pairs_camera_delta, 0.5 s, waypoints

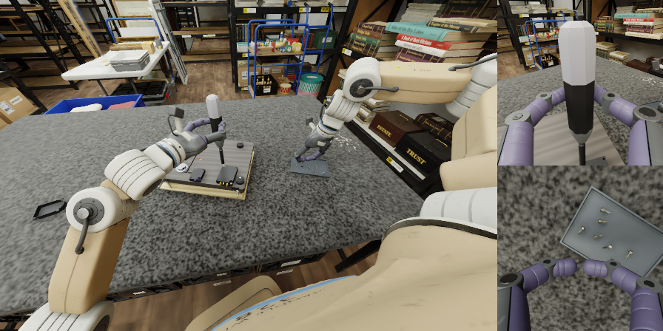R 208 -17 618, -15 58 80, 95 -14 29, 5, tips 0 -11 130, 0 11 131. L -92 -115 455, 43 -56 71, 90 30 -32, 25, tips 0 21 145, 0 -21 146. Base. Head -29 46. Camera 1255, 0 -70 -72

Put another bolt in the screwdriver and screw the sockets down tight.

R: position x=+70 y=+11 z=+32 rotation rx=-4.2 ry=+14.3 rz=+3.4 grip=-1 thumb thumb_x=+0 thumb_y=+0 thumb_z=+0 index index_x=+0 index_y=-1 index_z=+0 | L: position x=+0 y=-1 z=+0 rotation rx=+0.2 ry=-0.3 rz=+0.3 grip=-15 thumb thumb_x=+0 thumb_y=-29 thumb_z=-14 index index_x=+0 index_y=+44 index_z=-27
